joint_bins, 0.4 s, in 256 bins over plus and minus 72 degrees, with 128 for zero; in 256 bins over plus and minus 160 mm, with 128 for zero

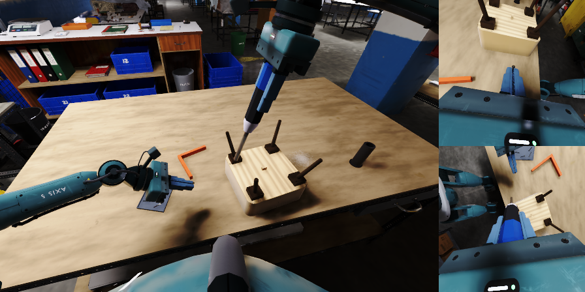R joints 112 30 -86 92 -61 94 -34, 434 -67 400, -6 23 -97, 98 17 -2, 31. L joints 42 58 -68 107 -71 32 -58, 432 107 109, 22 -83 -52, -96 -27 2, 2. Torso joints 404. Base. Head 2 43. Camera 112 3 577, 73 3 -68, 4 -100 0

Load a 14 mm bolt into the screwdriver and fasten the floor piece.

123 112 128 117 127 117 131 1 120 126 135 127 140 125 112 8 128 128 128 128 128 128
